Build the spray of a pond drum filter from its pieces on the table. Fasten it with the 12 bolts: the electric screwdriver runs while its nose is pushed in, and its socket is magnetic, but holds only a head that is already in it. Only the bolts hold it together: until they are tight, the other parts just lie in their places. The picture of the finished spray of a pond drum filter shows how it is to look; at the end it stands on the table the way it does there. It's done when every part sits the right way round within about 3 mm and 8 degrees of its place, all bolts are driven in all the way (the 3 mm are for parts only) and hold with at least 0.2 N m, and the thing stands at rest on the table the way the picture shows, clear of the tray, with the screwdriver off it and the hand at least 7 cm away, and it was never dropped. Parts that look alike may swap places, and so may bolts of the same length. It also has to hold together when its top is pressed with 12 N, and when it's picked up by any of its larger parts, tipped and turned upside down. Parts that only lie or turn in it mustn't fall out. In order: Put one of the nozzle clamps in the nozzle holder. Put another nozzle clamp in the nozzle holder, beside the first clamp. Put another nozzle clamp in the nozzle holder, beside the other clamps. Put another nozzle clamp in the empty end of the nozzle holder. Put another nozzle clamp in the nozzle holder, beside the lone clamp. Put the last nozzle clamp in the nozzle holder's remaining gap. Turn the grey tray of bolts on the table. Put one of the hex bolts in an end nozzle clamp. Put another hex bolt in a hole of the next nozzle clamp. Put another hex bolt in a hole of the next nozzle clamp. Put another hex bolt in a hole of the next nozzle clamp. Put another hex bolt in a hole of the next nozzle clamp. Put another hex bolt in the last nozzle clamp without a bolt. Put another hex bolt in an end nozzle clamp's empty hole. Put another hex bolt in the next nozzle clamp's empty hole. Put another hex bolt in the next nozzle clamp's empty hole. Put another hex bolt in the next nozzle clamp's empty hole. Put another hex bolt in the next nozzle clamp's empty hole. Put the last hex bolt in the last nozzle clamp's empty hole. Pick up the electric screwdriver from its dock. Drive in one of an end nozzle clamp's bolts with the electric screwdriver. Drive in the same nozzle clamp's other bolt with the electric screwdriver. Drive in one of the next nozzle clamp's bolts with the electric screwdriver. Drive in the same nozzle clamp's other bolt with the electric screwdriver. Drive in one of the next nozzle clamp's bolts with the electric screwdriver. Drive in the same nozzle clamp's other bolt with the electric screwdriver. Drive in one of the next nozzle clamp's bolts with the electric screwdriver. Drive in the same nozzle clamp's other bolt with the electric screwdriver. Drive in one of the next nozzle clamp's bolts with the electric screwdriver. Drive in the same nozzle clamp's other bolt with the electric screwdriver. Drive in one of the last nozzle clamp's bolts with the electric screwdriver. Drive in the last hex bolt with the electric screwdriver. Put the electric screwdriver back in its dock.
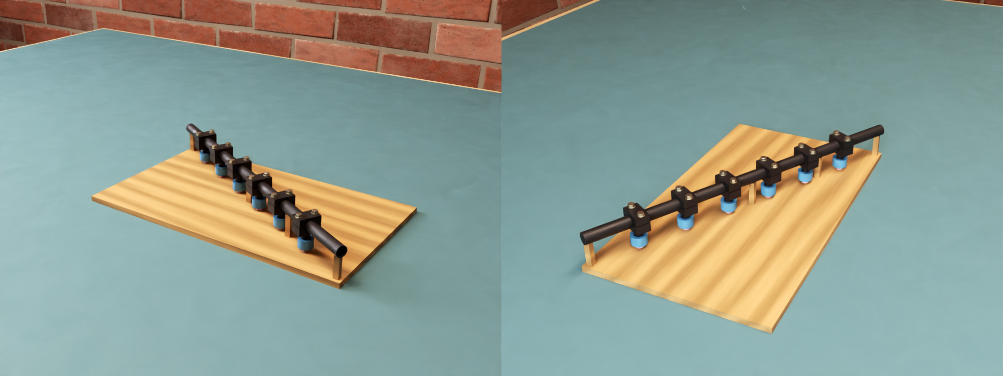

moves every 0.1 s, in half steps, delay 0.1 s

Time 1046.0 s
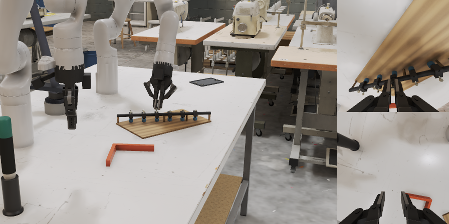C518 R434604536500600499486501599034e403470586 L489628652487591460596502473006e478486714

hold
hold
L500498500
hold
L498496501
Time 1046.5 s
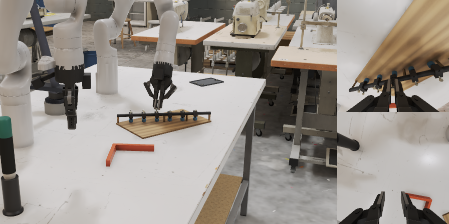C518 R434604536500600499486501599034e403470586 L489628652487591460596502473006e478486714

L498496501
hold
L500500500
L502502499
hold
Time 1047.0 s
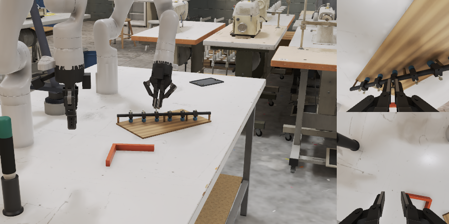C518 R434604536500600499486501599034e403470586 L489627652487591460596502473006e478485714

hold
L499502498
hold
hold
L499504498
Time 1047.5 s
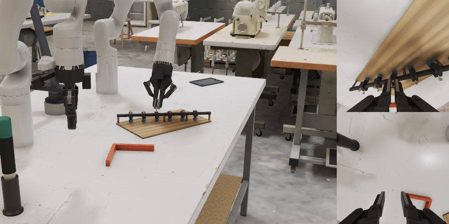C518 R434604536500600499486501599034e403470586 L489628652487591461596502474006e478485714

hold
hold
hold
hold
hold
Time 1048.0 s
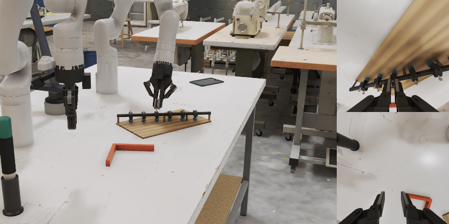C518 R434604536500600499486501599034e403470586 L489628652487591460596502473006e478485714

hold
hold
hold
hold
hold
hold
